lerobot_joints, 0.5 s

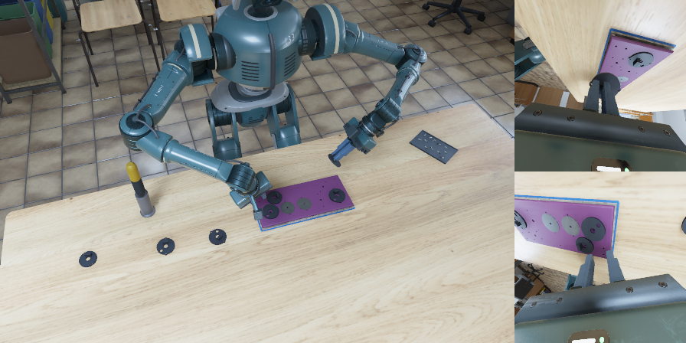R joints 82 42 -95 94 -71 77 -145, 427 -133 87, -28 32 -91, 17 -91 -37, 24. L joints 42 67 -53 122 101 -62 -51, 360 158 115, -1 -66 -75, 100 -4 2, 7. Torso joints 348. Base. Camera 1074 -352 1031, -61 20 -77, 31 95 1
{"right_j1.pos": 82.0, "right_j2.pos": 42.2, "right_j3.pos": -94.6, "right_j4.pos": 94.2, "right_j5.pos": -71.5, "right_j6.pos": 76.7, "right_j7.pos": -145.1, "right_grip.pos": 21, "left_j1.pos": 41.9, "left_j2.pos": 67.0, "left_j3.pos": -53.0, "left_j4.pos": 121.9, "left_j5.pos": 100.8, "left_j6.pos": -62.2, "left_j7.pos": -50.8, "left_grip.pos": 6, "t1.pos": 347.8, "forward.pos": 0.0, "left.pos": 0.0, "turn_left.pos": 0.0}

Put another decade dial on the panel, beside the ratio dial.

{"right_j1.pos": 80.3, "right_j2.pos": 43.6, "right_j3.pos": -92.3, "right_j4.pos": 88.8, "right_j5.pos": -65.8, "right_j6.pos": 80.6, "right_j7.pos": -155.9, "right_grip.pos": 21, "left_j1.pos": 37.4, "left_j2.pos": 58.4, "left_j3.pos": -49.3, "left_j4.pos": 115.3, "left_j5.pos": 111.9, "left_j6.pos": -53.9, "left_j7.pos": -59.6, "left_grip.pos": 0, "t1.pos": 347.8, "forward.pos": 0.0, "left.pos": 0.0, "turn_left.pos": 0.0}
